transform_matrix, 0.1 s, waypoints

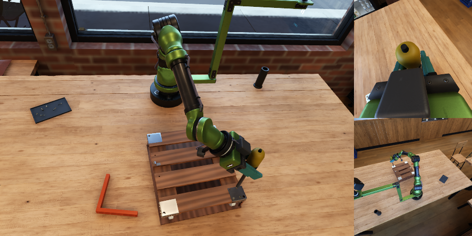R 538 188 218, 21 79 -58, 97 -26 0, 40. Camera 837 -120 778, -66 14 -74, 12 99 8
matrix: 0.154 0.966 0.210 0.538 0.557 -0.260 0.789 0.188 0.816 -0.005 -0.578 0.218; gripper: 0.040

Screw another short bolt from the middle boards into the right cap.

matrix: 0.160 0.962 0.221 0.537 0.556 -0.272 0.785 0.188 0.815 -0.003 -0.579 0.215; gripper: 0.024
